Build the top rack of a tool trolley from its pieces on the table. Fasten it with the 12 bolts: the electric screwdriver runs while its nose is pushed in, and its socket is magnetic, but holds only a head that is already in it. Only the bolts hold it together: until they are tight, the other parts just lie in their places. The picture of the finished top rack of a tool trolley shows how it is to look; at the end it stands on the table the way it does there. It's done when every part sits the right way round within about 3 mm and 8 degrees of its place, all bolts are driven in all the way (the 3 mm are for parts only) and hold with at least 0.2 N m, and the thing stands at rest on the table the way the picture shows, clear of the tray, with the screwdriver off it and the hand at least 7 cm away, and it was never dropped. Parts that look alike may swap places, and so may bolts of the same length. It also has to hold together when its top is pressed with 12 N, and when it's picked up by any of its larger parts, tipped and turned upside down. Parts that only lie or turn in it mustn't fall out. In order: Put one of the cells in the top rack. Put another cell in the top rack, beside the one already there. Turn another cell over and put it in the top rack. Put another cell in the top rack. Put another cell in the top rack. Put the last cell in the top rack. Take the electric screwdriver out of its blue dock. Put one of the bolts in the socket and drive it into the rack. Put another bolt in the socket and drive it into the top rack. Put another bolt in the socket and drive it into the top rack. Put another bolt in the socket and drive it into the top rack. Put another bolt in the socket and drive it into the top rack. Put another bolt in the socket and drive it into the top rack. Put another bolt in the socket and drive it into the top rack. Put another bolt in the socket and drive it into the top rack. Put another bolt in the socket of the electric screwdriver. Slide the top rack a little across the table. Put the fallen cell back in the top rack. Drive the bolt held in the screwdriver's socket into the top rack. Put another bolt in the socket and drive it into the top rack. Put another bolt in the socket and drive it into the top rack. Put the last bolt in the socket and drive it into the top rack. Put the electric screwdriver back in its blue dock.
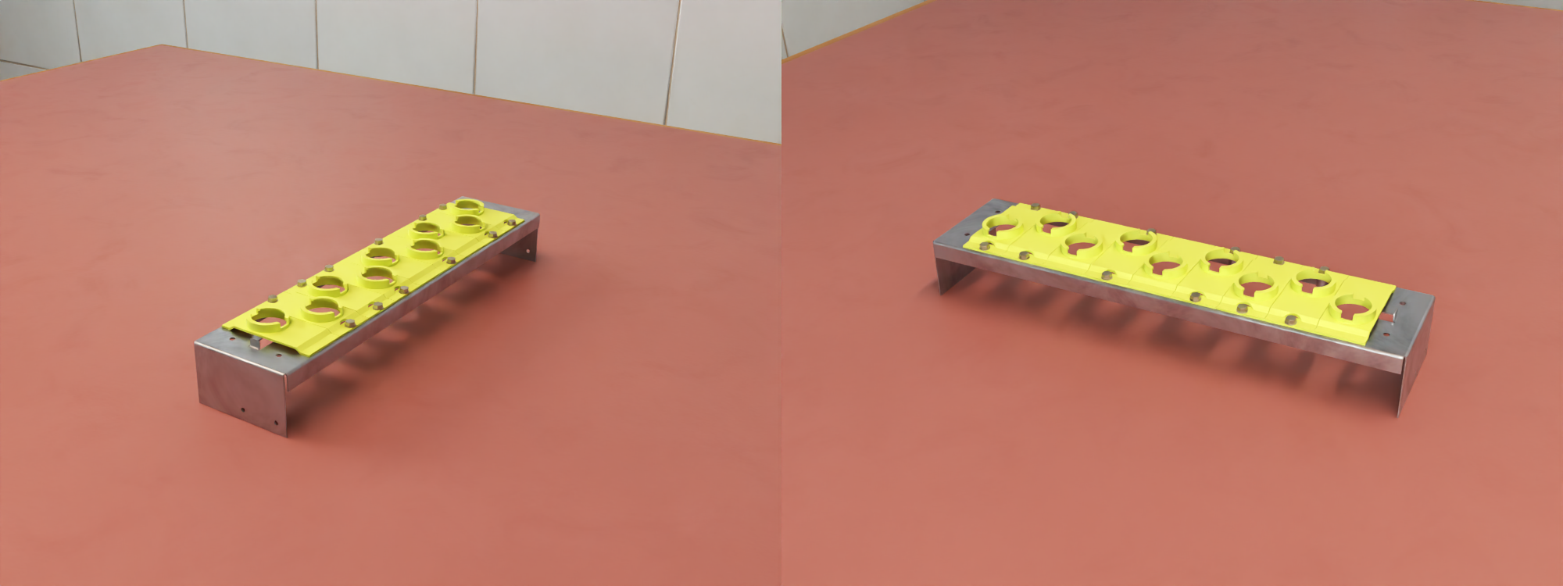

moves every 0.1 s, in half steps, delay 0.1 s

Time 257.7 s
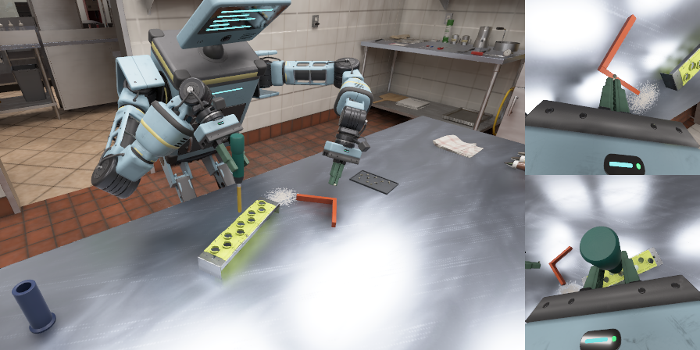C530 R486595423553571453433500426029e401607432 L553635469474589463406468488002e579567563

L403488454465520496500
L403484454466518494500
L404490457467516492500
L403486454464518493500
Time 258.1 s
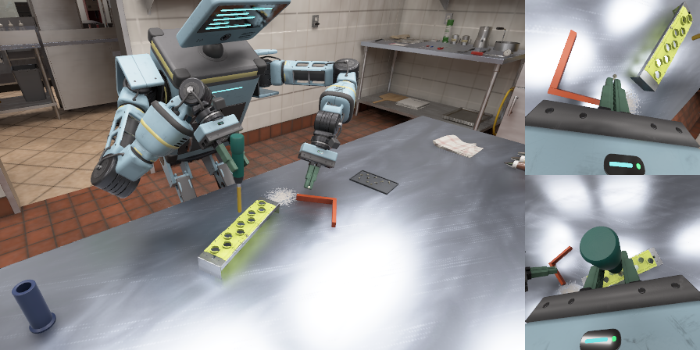C530 R486595423553571453433500426029e401607433 L532632458471578445405471510002e577566556

L402486456462518492500
L404486457463516490500
L405484456465512488500
L410488454466510489500
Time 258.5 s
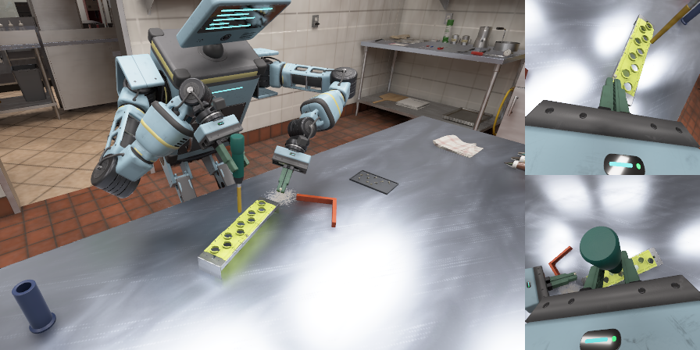C530 R486595423553571453433500426029e401606433 L510629449467563430406483529002e573574547

L417494454469510489500
L435508454477508492500
L451522455484504494500
L468530455
